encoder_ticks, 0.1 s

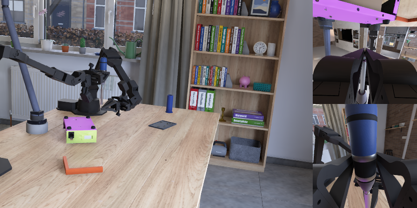R joints 66 12 102 0 -29 0, 308 76 1065, 41 91 9, 91 -41 0, 34. L joints 33 31 100 84 88 50, 308 69 900, -57 -82 -10, 82 -57 0, 2. Camera 897 -1465 1298, -21 95 -22, 97 23 7
2795,2188,3205,2050,1714,2045,34,2422,2400,3181,3008,3049,2612,2

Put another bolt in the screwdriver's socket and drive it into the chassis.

2794,2189,3206,2050,1714,2045,29,2422,2400,3181,3008,3049,2612,0
